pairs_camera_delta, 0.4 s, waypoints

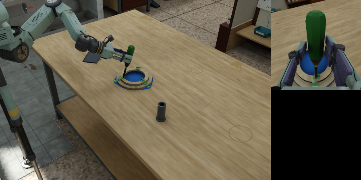R -45 -183 1447, 88 22 42, 20 65 -74, 42. Base. Camera 927, 0 -78 -62

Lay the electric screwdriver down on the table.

position x=+4 y=-1 z=+0 rotation rx=-1.9 ry=-5.4 rz=+6.7 | base forward=+0 left=+0 turn_left=+0.0
